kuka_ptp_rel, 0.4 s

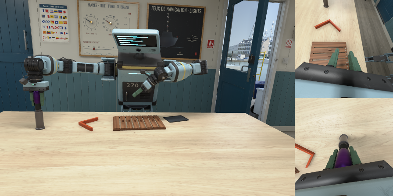R joints 132 58 -96 53 92 -95 -5, 582 -574 905, 0 0 -100, 0 -100 0, 34. L joints 135 31 -101 108 127 -41 140, 452 -43 935, -13 -73 -67, -98 18 0, 30. Torso joints 321. Base. Camera 1620 -89 1194, -97 10 -23, 10 99 4

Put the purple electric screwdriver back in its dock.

R: PTP_REL {A1 -0.17, A2 -0.07, A3 0.06, A4 -0.21, A5 0.02, A6 0.19, A7 -0.07}
R: GRIP(58.1)
L: PTP_REL {A1 -0.02, A2 -0.03, A3 0.01, A4 -0.07, A5 0.02, A6 -0.03, A7 -0.03}
